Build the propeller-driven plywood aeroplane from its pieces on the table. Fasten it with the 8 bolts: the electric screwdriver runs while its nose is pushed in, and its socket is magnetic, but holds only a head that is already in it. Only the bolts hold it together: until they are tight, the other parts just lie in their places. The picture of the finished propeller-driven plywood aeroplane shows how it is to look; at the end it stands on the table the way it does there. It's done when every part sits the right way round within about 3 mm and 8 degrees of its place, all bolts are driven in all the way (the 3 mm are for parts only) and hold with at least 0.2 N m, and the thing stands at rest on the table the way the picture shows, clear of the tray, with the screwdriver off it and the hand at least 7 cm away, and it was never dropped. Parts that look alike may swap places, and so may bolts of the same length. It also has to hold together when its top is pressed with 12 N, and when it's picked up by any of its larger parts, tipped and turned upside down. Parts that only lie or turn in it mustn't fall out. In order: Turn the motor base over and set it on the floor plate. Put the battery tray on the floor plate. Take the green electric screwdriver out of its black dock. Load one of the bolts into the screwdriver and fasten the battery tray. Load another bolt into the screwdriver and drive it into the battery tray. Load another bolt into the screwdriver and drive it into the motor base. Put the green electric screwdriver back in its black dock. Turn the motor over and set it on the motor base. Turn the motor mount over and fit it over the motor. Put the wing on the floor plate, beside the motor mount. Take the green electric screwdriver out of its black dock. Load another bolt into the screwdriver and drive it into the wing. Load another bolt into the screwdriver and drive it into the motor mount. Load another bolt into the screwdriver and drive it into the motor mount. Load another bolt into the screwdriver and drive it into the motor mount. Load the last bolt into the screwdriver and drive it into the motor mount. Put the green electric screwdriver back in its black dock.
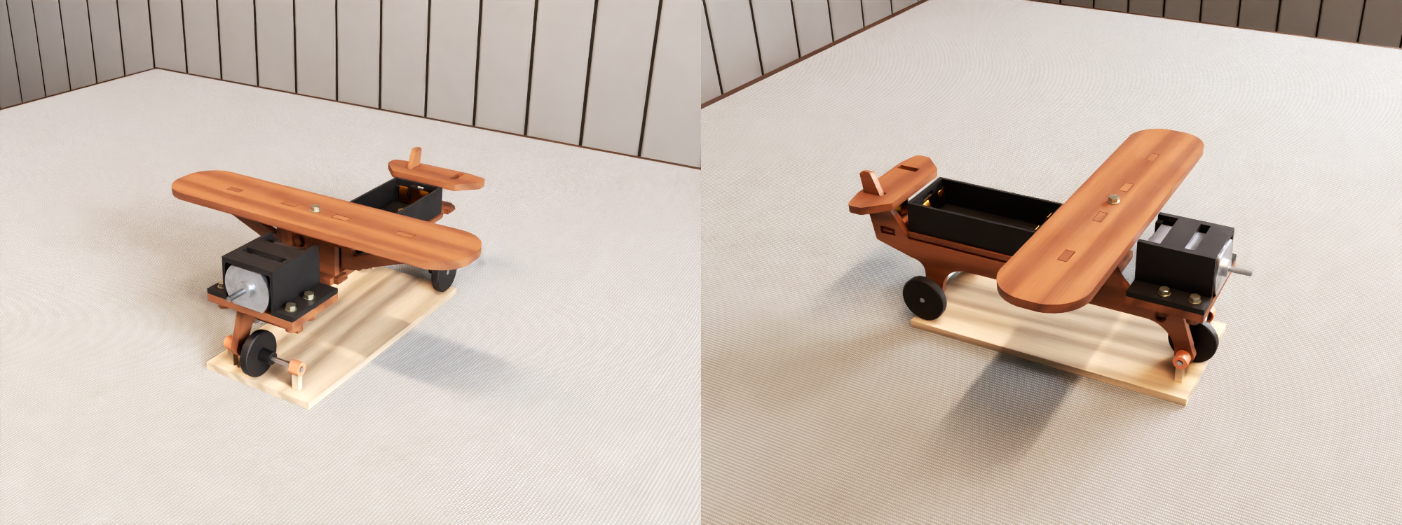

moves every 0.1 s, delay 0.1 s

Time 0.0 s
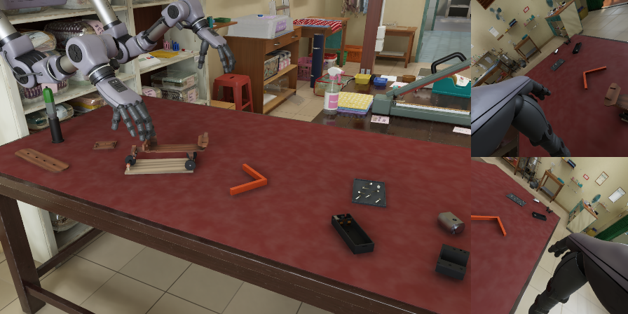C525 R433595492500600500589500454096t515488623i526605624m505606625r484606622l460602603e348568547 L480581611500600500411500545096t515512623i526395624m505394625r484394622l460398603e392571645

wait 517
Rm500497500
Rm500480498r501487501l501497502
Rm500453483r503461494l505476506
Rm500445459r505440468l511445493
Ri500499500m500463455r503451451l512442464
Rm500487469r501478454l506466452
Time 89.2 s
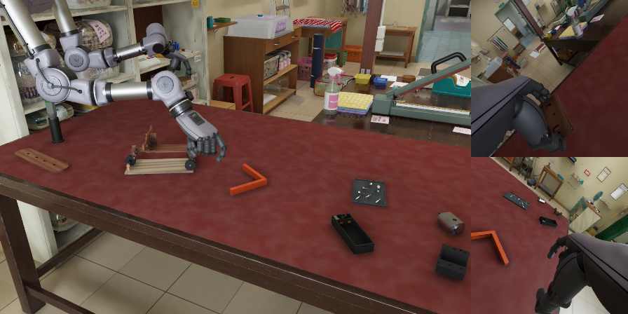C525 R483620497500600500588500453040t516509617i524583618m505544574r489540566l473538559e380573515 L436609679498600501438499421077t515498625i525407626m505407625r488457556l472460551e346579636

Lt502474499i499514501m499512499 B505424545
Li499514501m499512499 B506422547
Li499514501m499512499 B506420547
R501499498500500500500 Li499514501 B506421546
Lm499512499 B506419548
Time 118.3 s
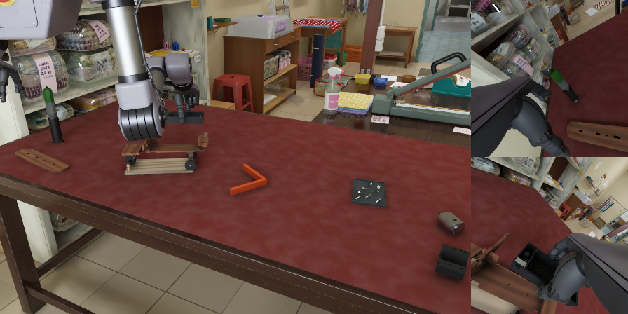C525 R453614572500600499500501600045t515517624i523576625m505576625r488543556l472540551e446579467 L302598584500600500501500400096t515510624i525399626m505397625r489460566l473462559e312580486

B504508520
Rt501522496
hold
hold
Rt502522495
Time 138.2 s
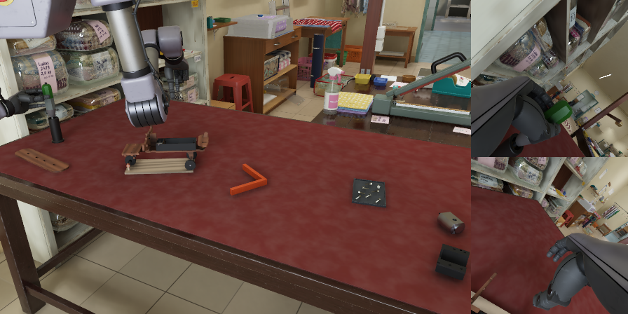C525 R445598591500600500495500600075t515502624i525591626m505592625r489540566l473538559e444580492 L317605622592501539538506408027t515476624i522434625m505433625r488434622l469438609e294571510

L500454500
L500457501
L499466501
L499478501
hold
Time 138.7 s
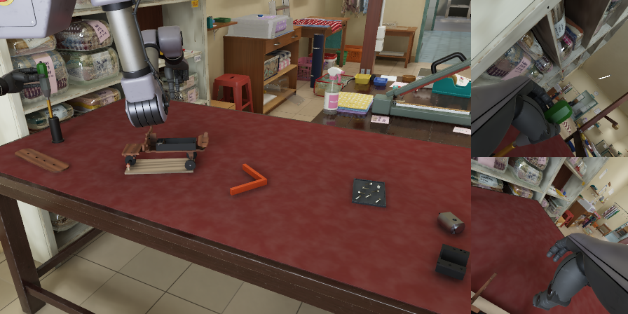C525 R445598591500600500495500600075t515502624i525591626m505592625r489540566l473538559e444580492 L316587622592501539539506408027t515476624i522434625m505433625r488434622l469438609e292573501

hold
hold
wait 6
L500499500t505465487
hold
hold
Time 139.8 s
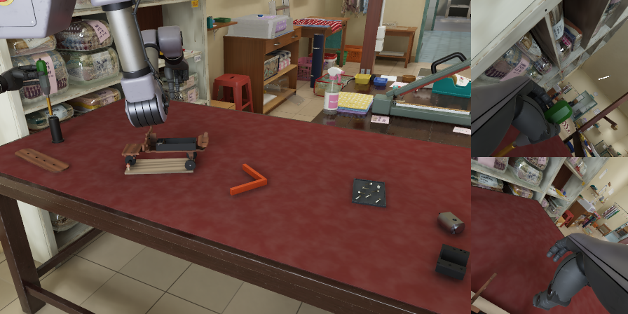C525 R445598591500600500495500600075t515502624i525591626m505592625r489540566l473538559e444580492 L316587622592500539539506408027t515476624i522434625m505433625r488434622l469438609e292573501

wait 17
Lt506465486
hold
hold
Lt504466487
hold
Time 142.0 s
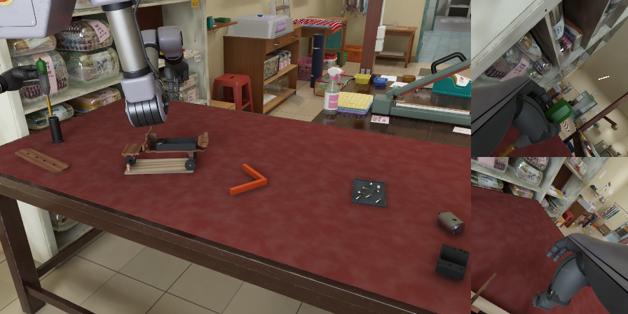C525 R445598591500600500495500600075t515502624i525591626m505592625r489540566l473538559e444580492 L316587622592501539539506408027t516475624i522433625m505433625r488434622l469438609e292573501

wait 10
Lr500506498
hold
hold
hold
Lr500505498
Lt503466487
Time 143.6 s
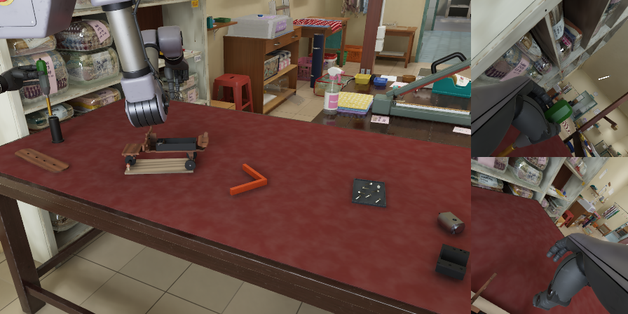C525 R445598591500600500495500600075t515502624i525591626m505592625r489540566l473538559e444580492 L316587622592500539539506408027t516476624i522433625m505434625r488435622l469438609e292573501

hold
hold
hold
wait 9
Lt505466487
hold
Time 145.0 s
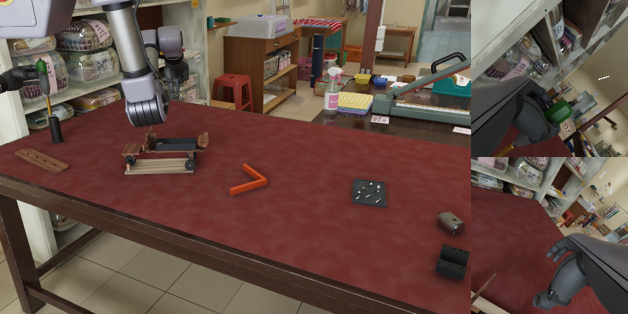C525 R445598591500600500495500600075t515502624i525591626m505592625r489540566l473538559e444580492 L316587622592500539539506408027t515476624i522433625m505433625r488434621l469438609e292573501

hold
Lt504466487r500505499
hold
hold
hold
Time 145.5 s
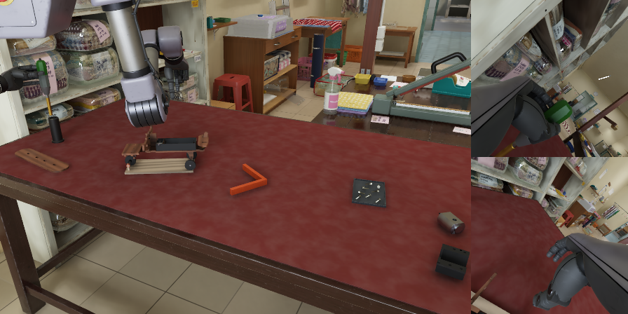C525 R445598591500600500495500600075t515502624i525591626m505592625r489540566l473538559e444580492 L316587622592500539539506408027t515476624i522433625m505433625r488434622l469438609e292573501

Lr500506498
hold
hold
Lr500505498
hold
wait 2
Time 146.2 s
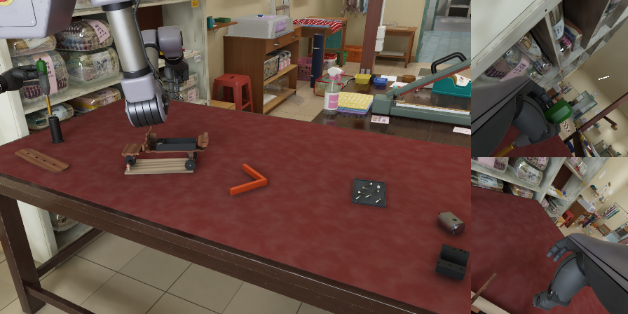C525 R445598591500600500495500600075t515502624i525591626m505592625r489540566l473538559e444580492 L316587622592500539539506408027t515476624i522433625m505433625r488434621l469438609e292573501

hold
hold
Lr500504499
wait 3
Rt500499500i500501500m500498500 Lr500505498
Rt500496500i500504500m500484495
Rt500491500i501509500m500462479
Rt500488499i501511499m500459461 Lr500504499
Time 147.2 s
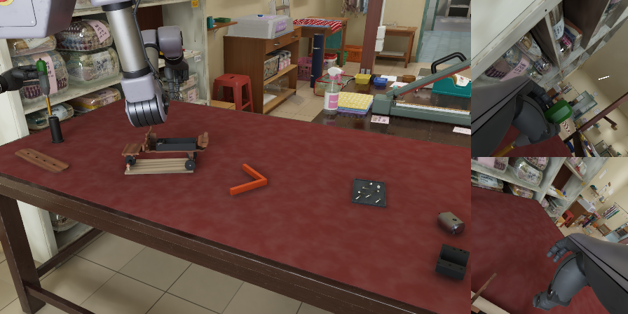C525 R445598591500600500495500600073t515499624i525594626m505580622r489540566l473538559e444580492 L316587622592500539539506408027t515476624i522433625m505433625r488434621l469438609e292573501

Rt501490499i501508499m500473460
hold
Rm500497491
Rm500499494
Rm500500496
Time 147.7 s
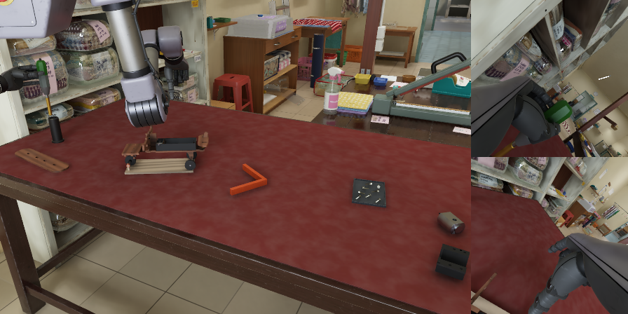C525 R445598591500600500495500600072t515488623i526605625m505544578r489540566l473538559e444580492 L316587622592500539539506408027t515475624i522433625m505433625r487434621l469438609e292573501

hold
hold
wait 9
R500501501t500505502i500498501 L500497500t505466487
R503508505500499500500t500509502i500495501 L502490500
R507517511500498500500t499511501i499492501 L505481498500502500500
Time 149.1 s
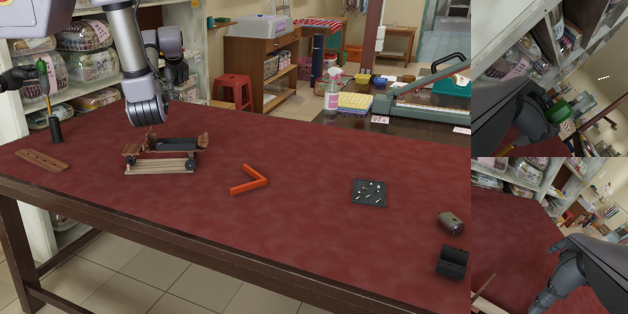C525 R445598591500600500495500600068t516491624i526603625m505544574r489540566l473538559e444580492 L317586622592500539539506408027t515475624i522433625m505433625r487434621l469438609e292573501

R513529518500497500500t499511499i499491500 L514474493501506500500
R517537522500496500500t500510495i499491500 L522470487502511500500
R519541525500495500500t500510491i499491495 L531468480503514500500
R520541526501494500500t500509488i499490491 L536466476503516501500
R520542526501495500500t500509488i499490487 L539466476503517501500
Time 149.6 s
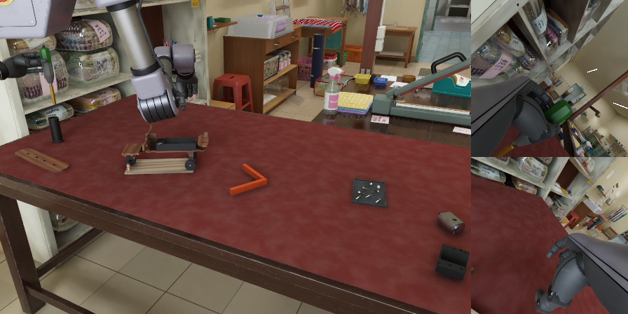C525 R453617602500600499486501599038t515511616i524585621m505544574r489540566l473538559e451578499 L329571613598500521521509403027t515475624i522433625m505433625r487434621l469438609e294575498

R521543525501495499500t500509493i499491489 L539466477503518501500
R519542523501495500500t500510496i499491493 L539466478504518501500r500504499
R518540521501495500500t500510499i499491497 L539465478504517501500
R515530516501496499500t500510500i499490500 L539465477503517500500i498521493r500504499
R511521512t500509500i499490500 L539465477503518500500
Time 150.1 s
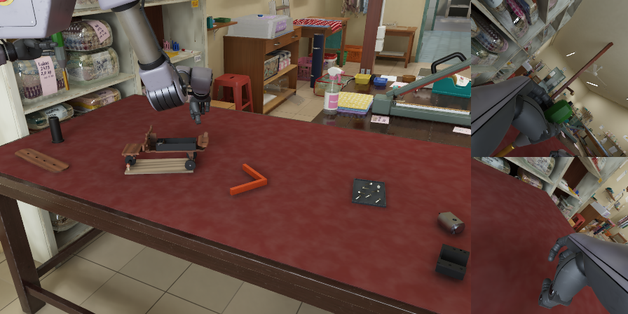C525 R463637613500600500478500598015t515526608i523569610m505544574r489540566l473538559e454574512 L349554601600502492492514401027t515475624i522433625m505433625r487434621l469438609e302577500

R506511506t500505500i499495500 L540464476503518501500
R502504503t500503500i499495500 L540465477504518501500r500504499
R500500501t501494499i500497498m500500499 L540466477504517501500r500504499
Rt501500498i499491497m500500497r500500497l500500498 L538468479503516501500r500504499
Rt501507496i499488494m500500497 L531473483502513501500r500504499
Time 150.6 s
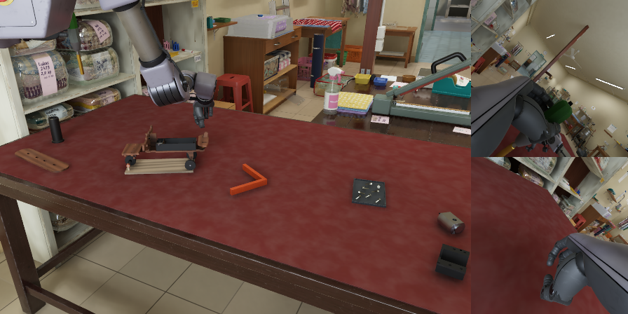C525 R464640615500600500477500597009t516529608i522561609m505544574r489540566l473538559e453573515 L367539589594504466466519408027t515475624i522433626m505433625r487434621l469438609e316576507

Rt501510496m500500497r500500497l500500497 L522480488502510500500r500504499
Rt501509498i500496498m500500497r500500497 L511490494r500504499
Rt499496503i501510505m500500503r500500503l500500503 Lr500504499
Lr500504499
Rt499495503 L500499501r500504499
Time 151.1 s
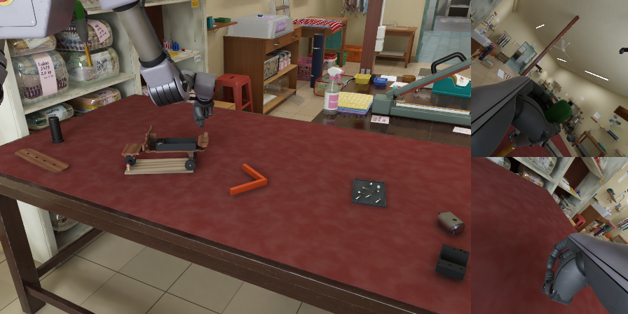C525 R464640615501600500477500597000t516536606i522556607m505543572r489540564l473538558e453573515 L374532584589505456455520413027t516475624i522433626m505433625r488434621l469438609e327575512

Lr500504499
Lr500504499
Lr500504499 B500498498
Lr500504499 B500492493
Lr500504499 B499481485
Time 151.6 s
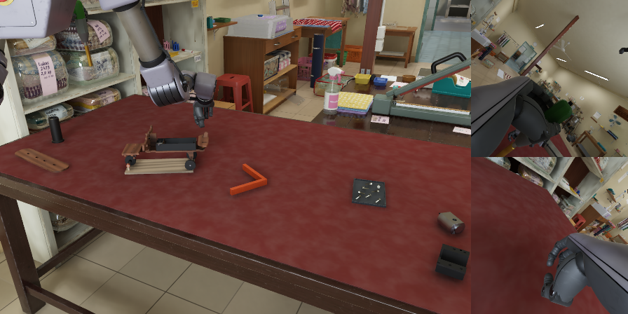C525 R466640614500600500478500598005t516533609i522561609m505544574r489540566l473538560e455573515 L376532584589506455455520413027t516475624i522433626m505433625r488434621l469438609e328574512

Lr500504499 B498470476
Lt504466487r500504499 B497459468
Lr500504499 B496451461
Lr500504499 B495443454
Lr500504499 B494437449
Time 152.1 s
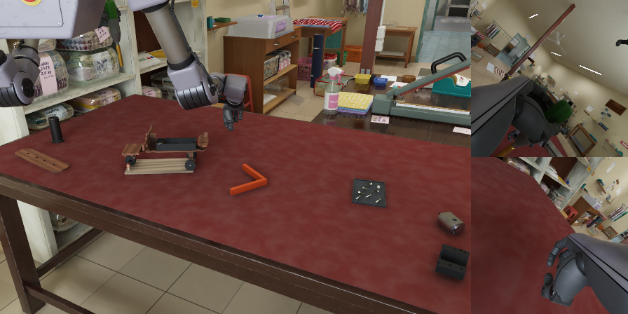C525 R503640602501600500490500599005t516533609i522561609m505544574r489540566l473538560e480573504 L410532583583505445445520419027t515475624i522433626m505433625r488434621l469438609e354574517

Lr500504499 B494431444
Lr500504499 B493430443
B493428442
B493430443
B494431444
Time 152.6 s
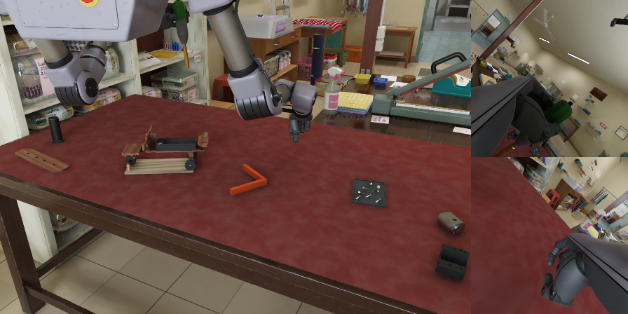C525 R562640571500600500510500600005t516533609i522561609m505544574r489540566l473538560e520573480 L468532570570505429430520432027t515475624i522433626m505433625r487434621l469438609e399574517

B494434447
B495441453
B495448458
B496458465
B497466472
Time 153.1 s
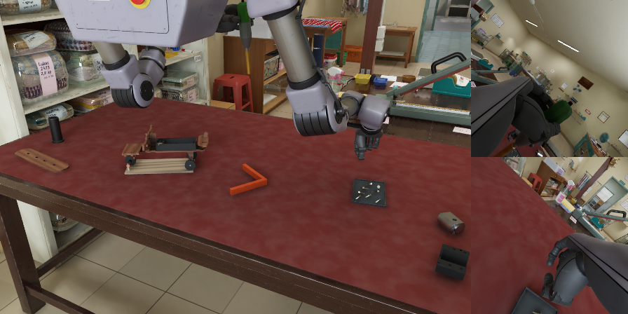C525 R605640536500600500526500597005t516533609i522561609m505544574r489540566l473538560e548573454 L512532552558505419420520444027t515475624i522433626m505433625r487434621l469438609e435574511

B499477481
B500488490
hold
hold
hold
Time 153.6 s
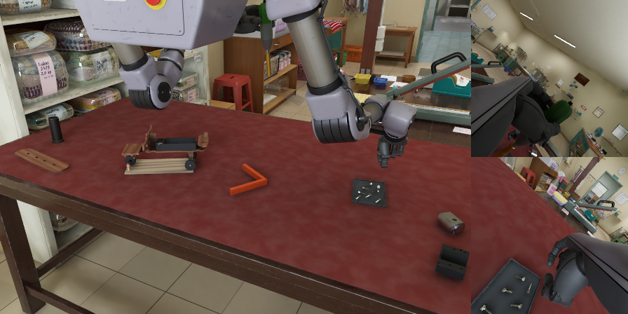C525 R613640529500600500529500596005t516533609i522561609m505544574r489540566l473538560e554573448 L520532547555505417418520447027t515475624i522433626m505433625r487434621l469438609e443574509

hold
hold
Li498521492
hold
hold
Lr500504499
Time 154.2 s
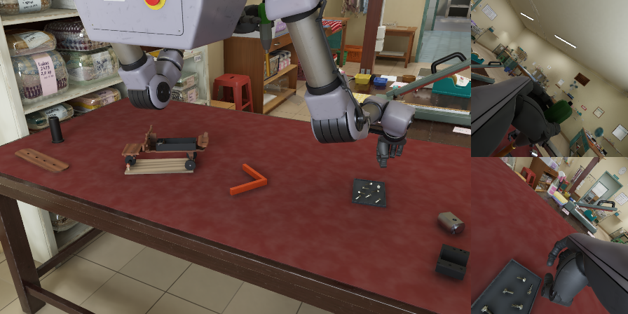C525 R613640529501600500530500596005t516533609i522561609m505544574r489540566l473538560e554573448 L520532547555505417418520447027t515475624i522434625m505433625r487434621l469438609e443574509

Lr500504499
Lr500504499
Lr500504499
Lr500504499
Lr500504499
Lr500504499
Lr500504499
Lr500504499
Lr500504499
Lr500504499
Lr500504499
Lr500504499
Lr500504499
Lr500504499
R499501500 L500501500r500504499
R495505497 L501507501r500504499
R488510493 L502515502r500504499
R480517487 L503524503r500504499
R475522484 L503530504r500504499
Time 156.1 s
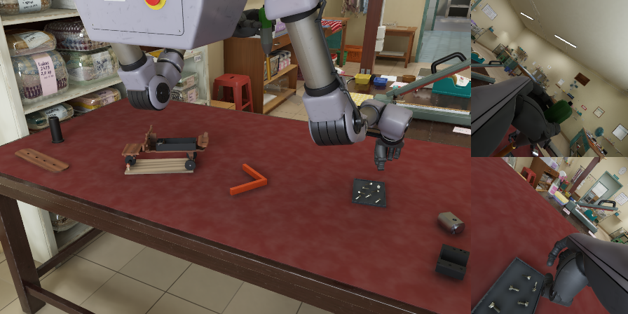C525 R610642527500600500530500596005t516533609i522561609m505544574r489540566l473538560e552574446 L521536548555505417418520447027t515475624i522434625m505433625r487434621l469438609e442575508

R477525486 L502528504r500504499
R483524491 L501521504r500504499
R492521496 L501510503r500504499
R497519499 Lr500504499
R500515500 Lr500504499
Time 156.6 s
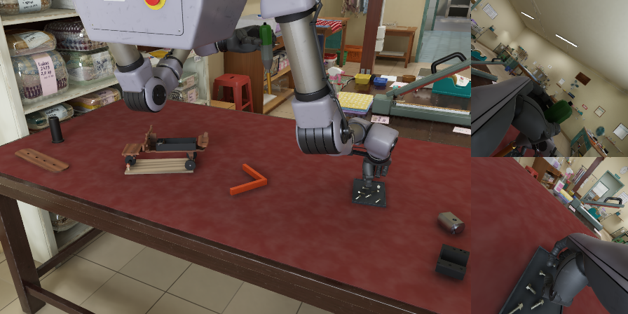C525 R602654521500600500530500596005t516533609i522561609m505544574r489540566l473538560e545577442 L522547550555505417418520447027t515475624i522434625m505433625r487434621l469438609e440576507

R500510500 Lr500504499
R501505500500501500500 Lr500504499
Lr500504499
Lr500504499
Lr500504499
Lr500504499
Lr500504499
Lr500504499
Lr500504499
Rt500499500 Lr500504499
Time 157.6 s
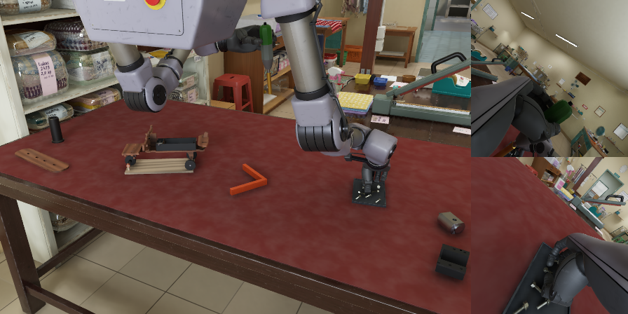C525 R602658521500600500530500595005t516532608i522561609m505544574r489540566l473538560e545577445 L522547550555505417418520447027t515475624i522434625m505433625r487434621l469438609e440576507

Lr500504499
Lr500504499
R500502499 Lr500504499
R501503499 Lr500504499
R501504499 Lr500504499
R500504499t499500501i500500501 Lr500504499
Lr500504499
R499503499t499502501i500498501 Lr500504499
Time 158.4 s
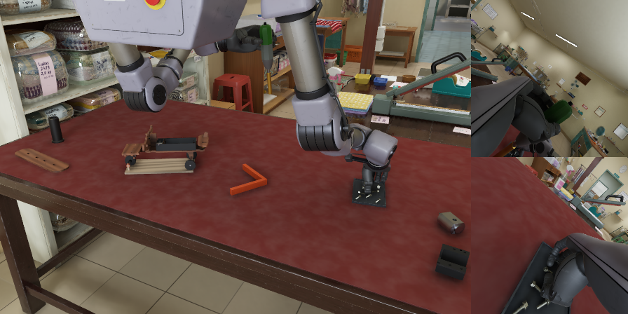C525 R602658521500600500530500595005t516532607i522560609m505544574r489540566l473538560e545576445 L522547550555505417418520447027t515475624i522434625m505433625r487434621l469438609e440576507

Rt500504501i500496501 Lr500504499
Lr500504499
Rt500503501i500496501 Lr500504499
Rt500502501i500496501 Lr500504499
Rt500502501i500496501 Lr500504499
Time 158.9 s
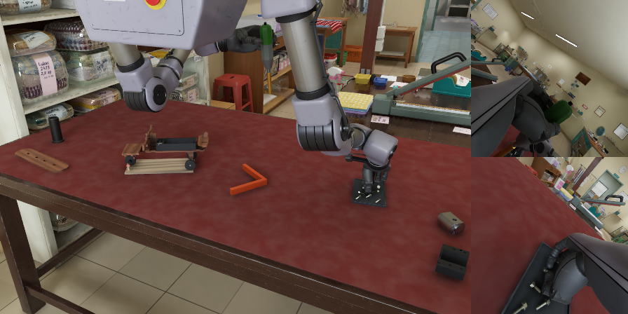C525 R602658522501600500530500595000t516536608i522555609m505544574r489540566l473538560e545576445 L522547550555505417418520447027t515475624i522434625m505433625r487434621l469438609e440576507

Rt500503500i500496500 Lr500504499
Rt500498500i500500501 Lt505466488r500504499
Rt500501499i500498499r500500499l500500499 Lr500504499
Rt500502499i500497498m500500497r500500498l500500497 Lr500504499
Rt500504499r500500497 Lr500504499
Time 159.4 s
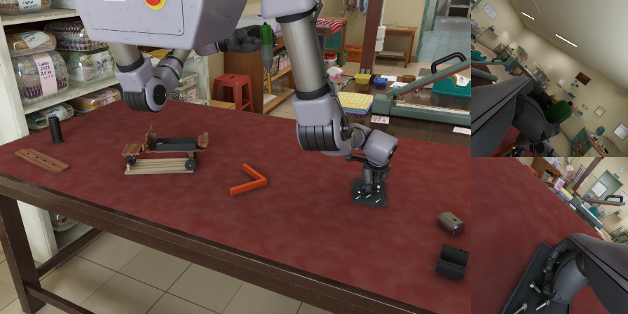C525 R602658522501600500530500595000t516537607i521551609m505544574r489540566l473538560e545576445 L522547550555505417418520447027t515476624i522434625m505433625r488434621l469438609e440576507

Rm500500497r500500497l500500497 Lt505466487r500504499
Rm500500497 Lr500504499
Rr500501498 Lr500504499
Rl500501499 Lr500504499
Rm500500499 Lr500504499
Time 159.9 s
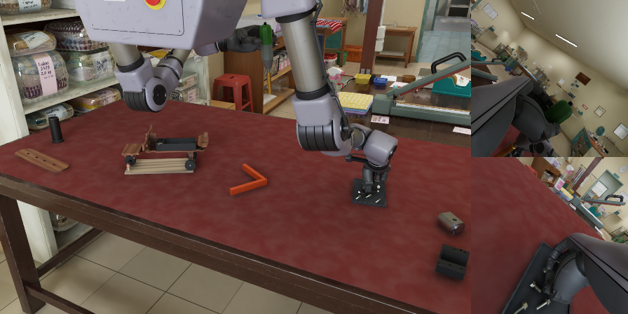C525 R602658522500600500530500595000t515539607i521551608m505544569r489541561l473538556e545576445 L522547550555505417418520447027t515476624i522434625m505434625r488434621l469438609e440576507

Lr500504499
Lr500504499
R499502499 Lr500504499
R499500499 Lr500504499
R499497499 Lr500504499
R499494499t501503499 Lr500504499
R500487500 Lr500504499
R501480501i500496498 Lr500504499
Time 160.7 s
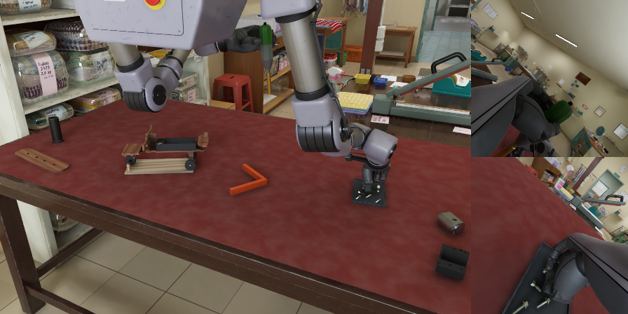C525 R602657521500600500530500595000t515539607i521551609m505544568r489541561l473539555e545577443 L522547550555505417418520447027t515476624i522434625m505434625r488434621l469438609e440576507

R501482501 Lr500504499
R500491500 Lr500504499
Lr500504499
Lr500504499
Lr500504499
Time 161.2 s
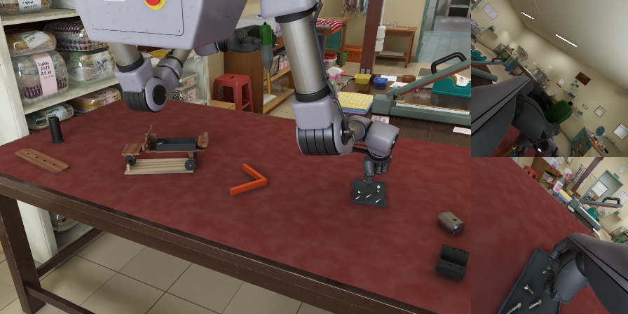C525 R602651521500600500530500595000t515539607i521551609m505544568r489541561l473539555e545577441 L522547550555505417418520447027t515476624i522434625m505434625r488434621l469438609e440576507

Lr500504499
Lr500504499
Lr500504499
Lr500504499
Lr500504499
Lr500504499
Lr500504499
Lr500504499
Rt502503499 Lr500504499
Lr500504499
Lr500504499
Lr500504499
Rt501503499 Lr500504499
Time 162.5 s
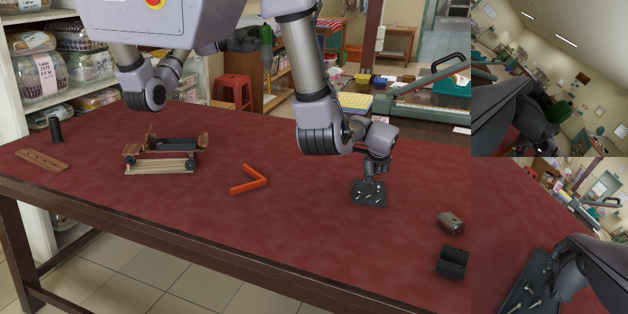C525 R602651521500600500530500595000t516539608i521551609m505544568r489541561l473539555e545577441 L522547550555505417418520447027t515476624i522434625m505434625r488434621l469438609e440576507

Lr500504499
Lr500504499
Lr500504499
Lr500504499
Lr500504499
Lr500504499
Lr500504499
Lr500504499
Lr500504499
Lr500504499
R498499501500499501500 L500497500500502500500r499504499
R493494504499499504500 L500490499501505501500r499504499
R486487509499499509500 L500481499501509502500r499504499
R477479515498498514500 L500472498502514502500m500508497r499504499
R470475518497496518500 L500468498502517502500r499504499
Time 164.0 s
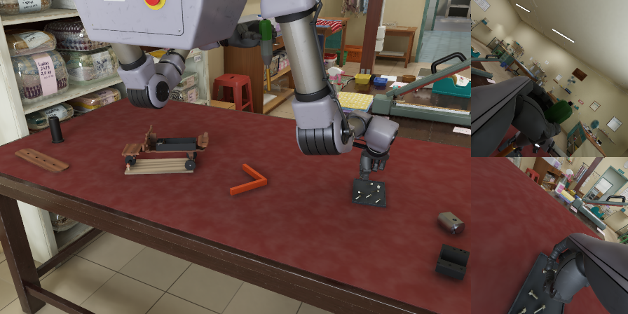C525 R597648523492600499529504596000t516539608i521551609m505544568r489541561l473539555e545577441 L521542549547507412413519455027t515476624i522434625m505434625r488434621l469438609e442574510

R466474520496496521500 L500472498502515502500r499504499
R463476521496496523500 L500480499501510502500r499504499
R461479521496495524500 L499491499501505501500r499504499
R459481522496495525500 L499497499500502500500r499504499
R459483523495495526500 L500499500r499504499
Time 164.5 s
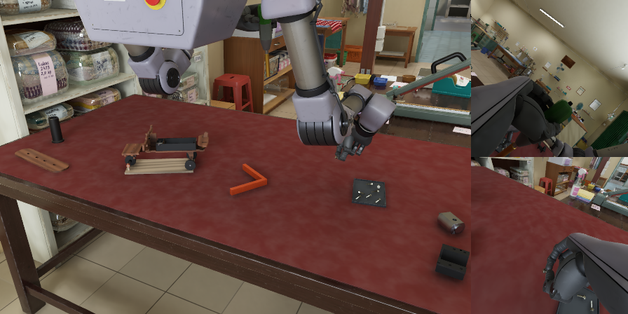C525 R576635534454588490516520597000t516539608i521551609m505544568r489541561l473539555e547575452 L520533547529510405405518473027t515476624i522434625m505434625r488434621l469438609e448568521

R459484523495495526500 Lr499504499
R460483522496495525500 Lr499504499
R458481521496496524500 Lr499504499
R458480521496496524500 Lr499504499
R457480523496496524500 Lr499504499
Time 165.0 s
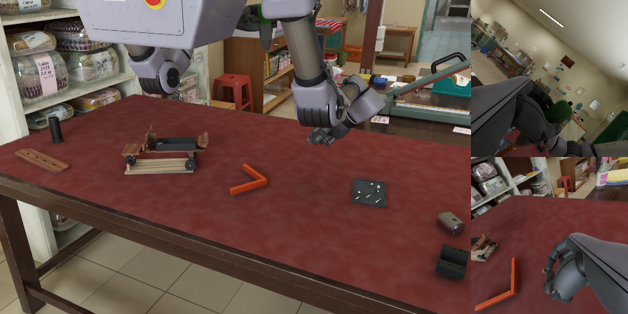C525 R556626543425563480499530595000t516539608i521551609m505544568r489541561l473539555e547571465 L521532547529510405405518473027t515476624i522434625m505434625r488434621l469438609e448568521

R460480522496496524500 Lr499504499
R460480521496495523500 Lr499504499
R460481520496495523500 Lr499504499
R463482519496496520500 Lr499504499
R473487514497498515500 Lr499504499
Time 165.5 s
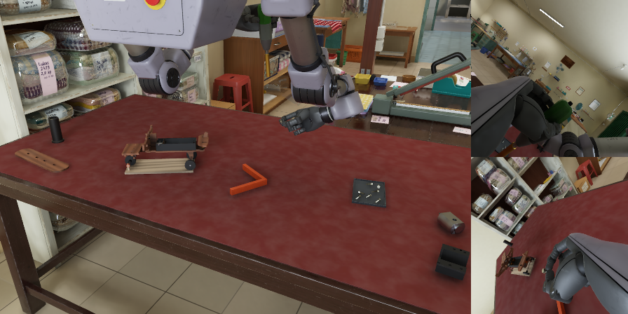C525 R532614554408523469477532592000t516539608i521551609m505544568r489541561l473539555e546560484 L521532547530510405406518472027t515476624i522434625m505434625r488434621l469438609e448568521

R483492509498499510500 Lr499504499
R492496505 Lr499503499
R498499502500500501500 Lr499503499
Lr499504499
Lr499503499
